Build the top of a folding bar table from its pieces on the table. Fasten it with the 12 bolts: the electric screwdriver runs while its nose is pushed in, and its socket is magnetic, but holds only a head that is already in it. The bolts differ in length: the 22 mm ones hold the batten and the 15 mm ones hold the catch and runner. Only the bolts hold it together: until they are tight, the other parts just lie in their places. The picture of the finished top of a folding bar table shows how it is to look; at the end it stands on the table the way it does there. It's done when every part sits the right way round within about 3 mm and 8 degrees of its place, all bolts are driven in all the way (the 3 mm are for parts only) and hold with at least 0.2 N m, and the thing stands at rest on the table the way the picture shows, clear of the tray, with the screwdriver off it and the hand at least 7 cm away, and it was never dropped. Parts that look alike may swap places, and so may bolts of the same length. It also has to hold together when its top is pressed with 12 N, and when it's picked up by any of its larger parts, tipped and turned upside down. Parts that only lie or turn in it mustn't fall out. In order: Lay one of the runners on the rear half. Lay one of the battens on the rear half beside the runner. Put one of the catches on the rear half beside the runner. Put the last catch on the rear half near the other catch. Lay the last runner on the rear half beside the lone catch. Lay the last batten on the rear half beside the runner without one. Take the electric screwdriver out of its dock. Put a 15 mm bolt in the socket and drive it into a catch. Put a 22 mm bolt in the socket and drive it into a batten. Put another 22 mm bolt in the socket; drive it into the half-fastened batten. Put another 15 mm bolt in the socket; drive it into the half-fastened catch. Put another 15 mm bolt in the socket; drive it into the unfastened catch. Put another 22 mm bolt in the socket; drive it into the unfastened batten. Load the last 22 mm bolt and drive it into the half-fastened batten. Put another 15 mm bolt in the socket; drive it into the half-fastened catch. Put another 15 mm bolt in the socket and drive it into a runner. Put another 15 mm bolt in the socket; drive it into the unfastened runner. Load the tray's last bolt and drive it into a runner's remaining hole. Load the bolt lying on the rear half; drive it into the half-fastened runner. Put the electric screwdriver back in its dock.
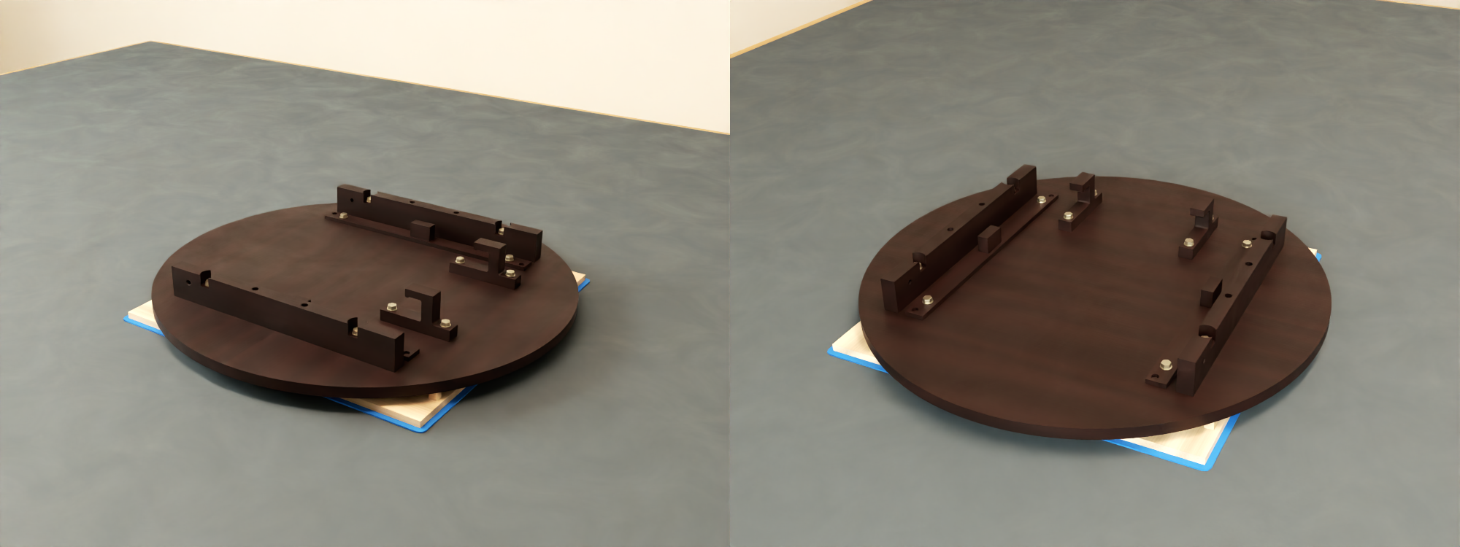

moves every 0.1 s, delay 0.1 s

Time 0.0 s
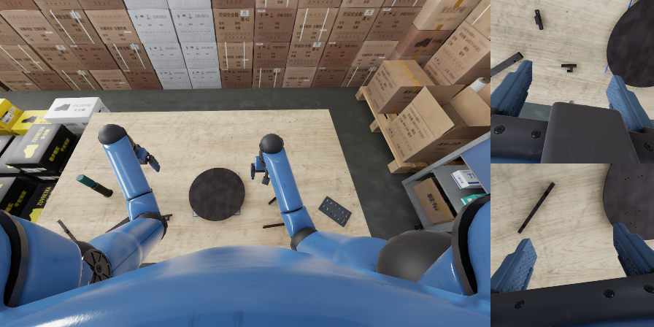C560 R520681340500600500400500498094e545648268 L393676346500600501600500502094e428643279

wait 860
B499501500
B498506500
B495512500
B492519500
B490525500
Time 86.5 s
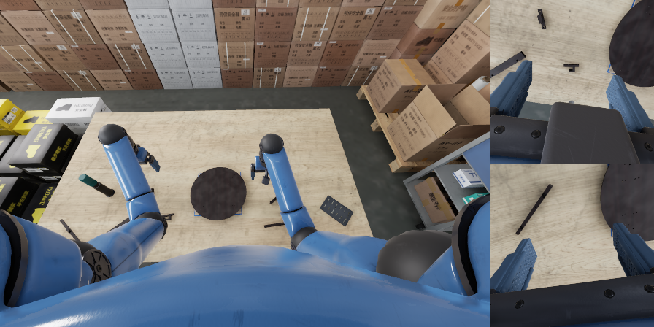C560 R520681339500600500400500498094e544648267 L392676346499600501600501502094e426643278

B488531500
B486536499
B484539499
B483541500
B482543500
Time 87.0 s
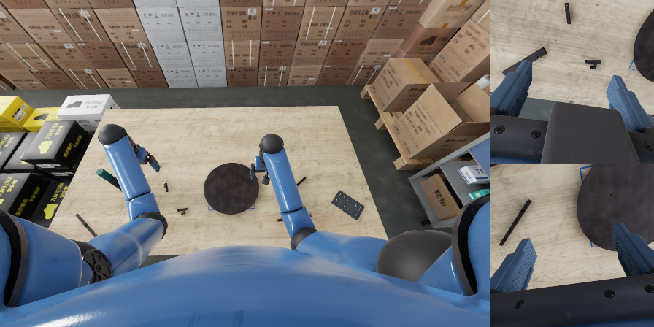C560 R521681340500600500400500498094e548648269 L393676346500600501600500502094e430643279

B482545499
B482544499
B483542500
L500500500 B484540500
B486537500
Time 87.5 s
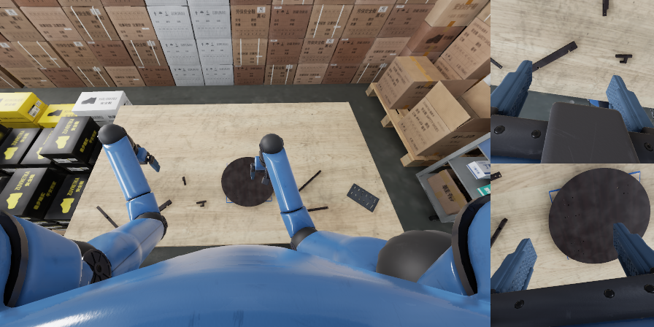C560 R521681340500600500400500498094e546648268 L393676346500600501600500502094e429643279

B487532500
B489526500
B492520500
B495514500
B497508500
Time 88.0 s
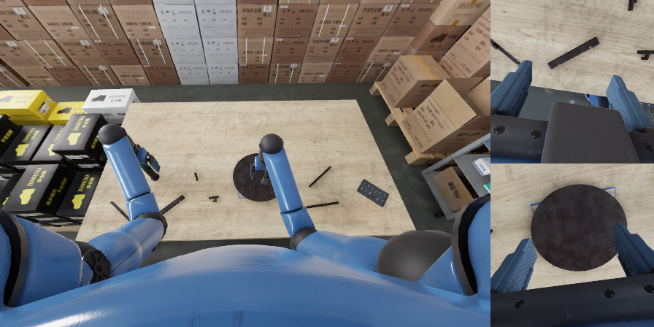C560 R521681340500600500400500498094e546648269 L393676346500600501600500502094e429643279

hold
hold
hold
hold
hold
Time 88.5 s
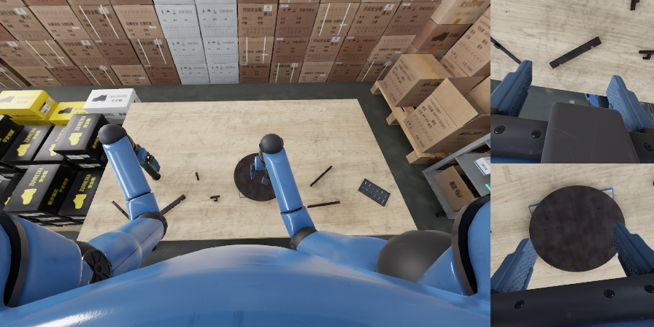C560 R520681340500600500400500498094e545648268 L393676346500600501600500502094e427643278

hold
hold
hold
hold
hold
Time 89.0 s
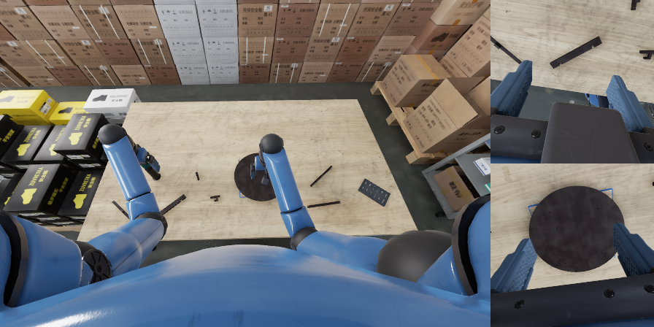C560 R521681340500600500400500498094e546648268 L393676346500600501600500502094e428643279

hold
hold
hold
hold
hold
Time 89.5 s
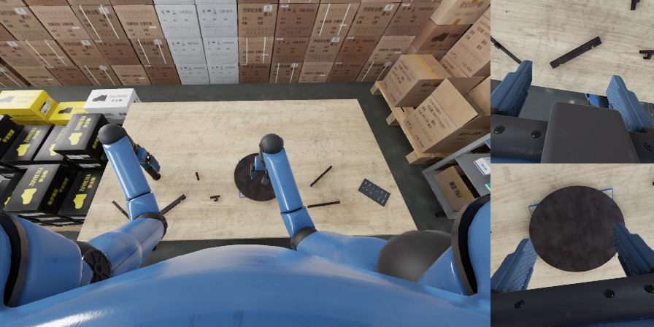C560 R520681340500600500400500498094e545648268 L393676346500600501600500502094e428643279

hold
hold
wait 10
R503502499500502500500
R509504498500504500486
R518509497500508500500
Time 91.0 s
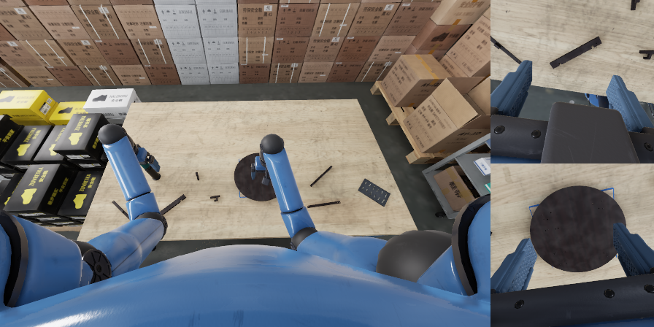C560 R522682339500600500400500501094e546648267 L393676346500600501600500502094e428643278

R527516496500513500500
R535521495500517500500
R541524494500519500500
R543525494500520500500
R543525494500521499500
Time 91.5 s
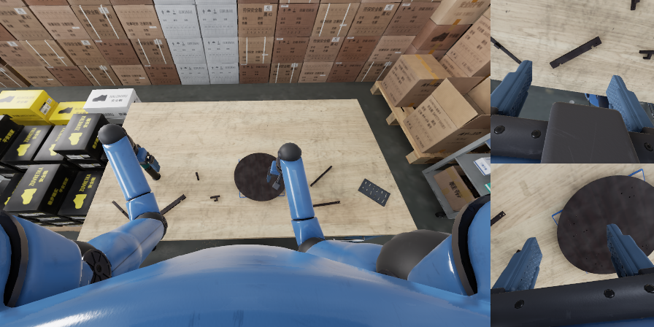C560 R539692337499600499404500529080e550650261 L393676346500600501600500502094e428643279

R543525494500521499500
R543525494501521499500
R542524494501520499500
R540523494500519500500
R540523495500520500500
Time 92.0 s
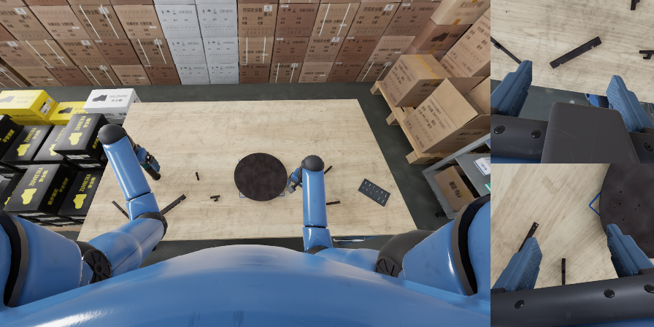C560 R565707334499600500425500566080e554650254 L393676346500600501600500502094e428643279

R542524495500520499500
R543524495500520499500
R543524495500521499500
R543525494500521499500
R543525495500521499500
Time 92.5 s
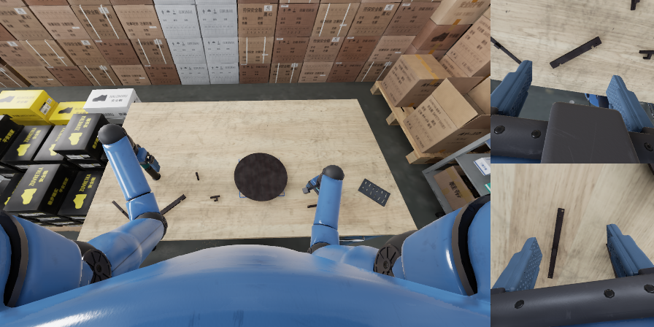C560 R586720331499600499453500588080e556650257 L393676346500600501600500502094e428643279

R541523496501520499500
R538521496501517499500
R529516496500513499500
R519509498500509499500
R510504499500505499500
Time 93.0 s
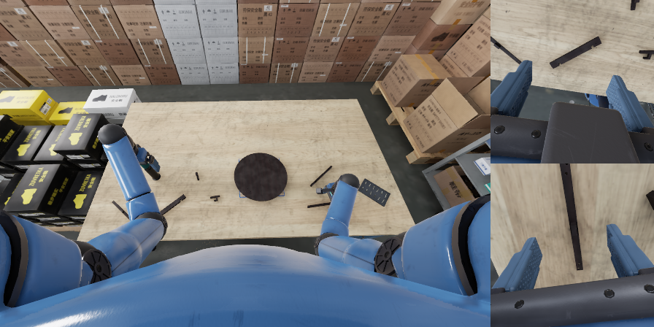C560 R605731328499600500483500599080e563649263 L393676346500600501600500502094e428643278

R504501500
hold
R500500500500500500500
hold
hold
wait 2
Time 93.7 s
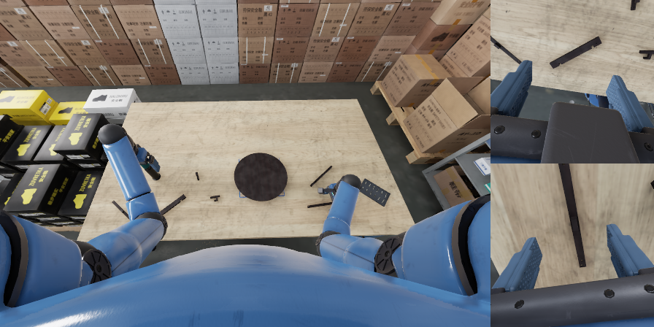C560 R607732328500600500486500599080e564648265 L393676346500600501600500502094e428643279

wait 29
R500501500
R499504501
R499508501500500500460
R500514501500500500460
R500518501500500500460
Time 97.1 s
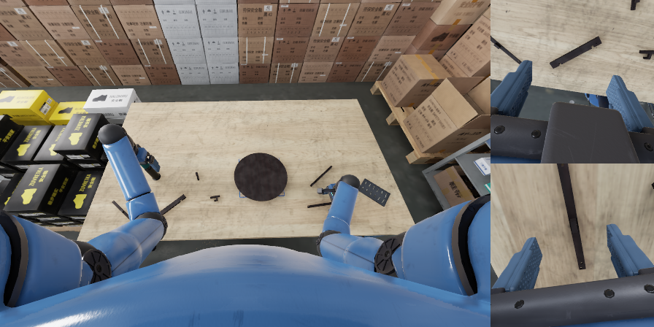C560 R606734328500600500486500599080e565648266 L393676346500600501600500502094e428643279

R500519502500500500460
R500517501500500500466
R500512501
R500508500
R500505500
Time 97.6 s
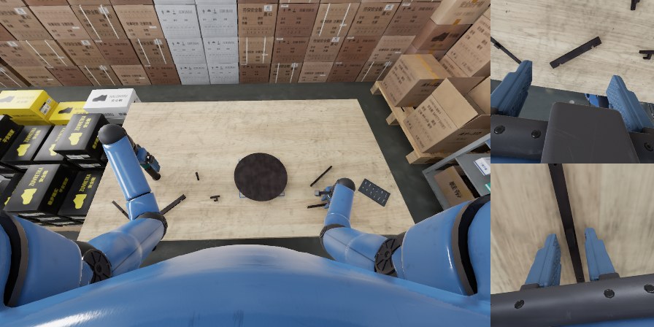C560 R606744329500600499486500599026e568646271 L393676346500600501600500502094e428643278

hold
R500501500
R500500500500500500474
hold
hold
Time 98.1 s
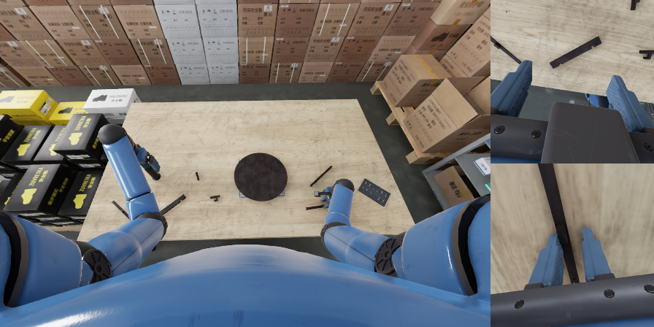C560 R606745329500600500486500599026e568646271 L393676346500600501600500502094e428643279

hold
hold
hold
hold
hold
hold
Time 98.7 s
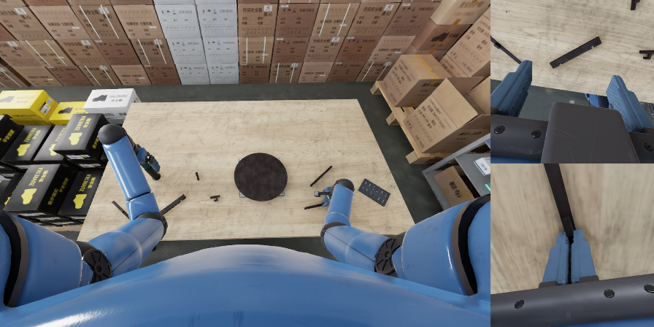C560 R606745329500600500486500599007e568646271 L393676346500600501600500502094e428643279

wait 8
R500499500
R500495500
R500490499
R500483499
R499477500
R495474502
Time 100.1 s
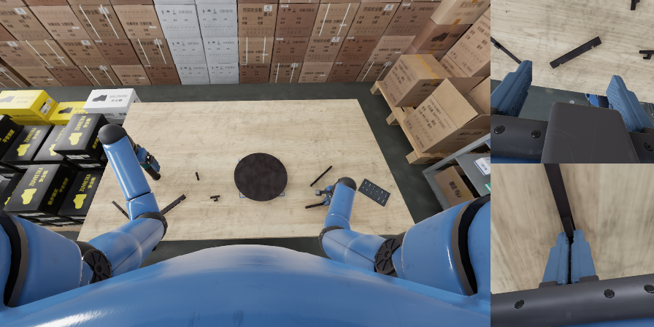C560 R606738329500600500486500599007e566647267 L393676346500600501600500502094e428643278

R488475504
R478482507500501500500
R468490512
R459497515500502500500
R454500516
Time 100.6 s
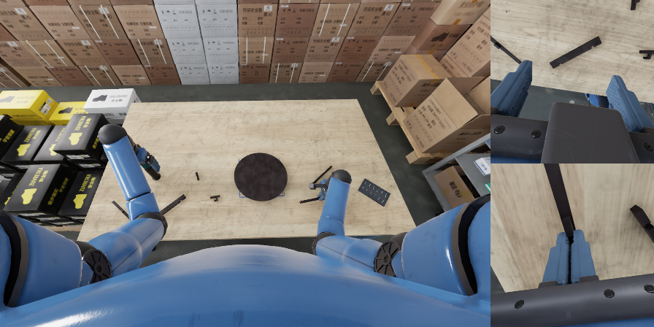C560 R595729333501600500487500599007e561649264 L393676346500600501600500502094e428643279

R453501516501502501500
R453500516501502501500
R452500516500502501500
R452500517500502501500
R452500517
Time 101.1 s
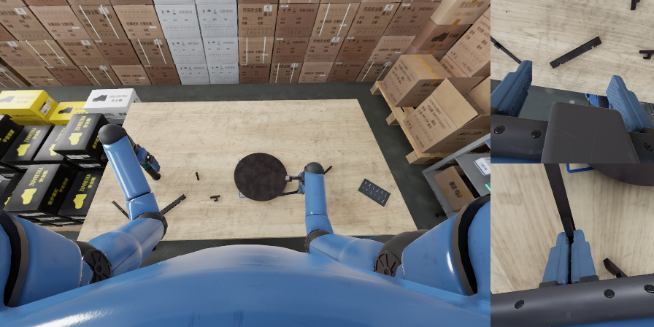C560 R566730343500600500491500600007e555648267 L393676346500600501600500502094e428643279

R453500518501502501500
R453500517
R453500518500502500500
R453500517500502500500
R454499517500502501500
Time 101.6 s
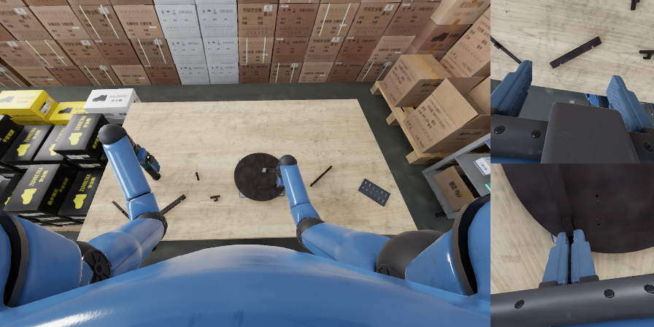C560 R542730352501600500495500600007e550646275 L393676346500600501600500502094e428643279

R458499515
R464498512500501501500
R474499509501501500500
R484499506
hold
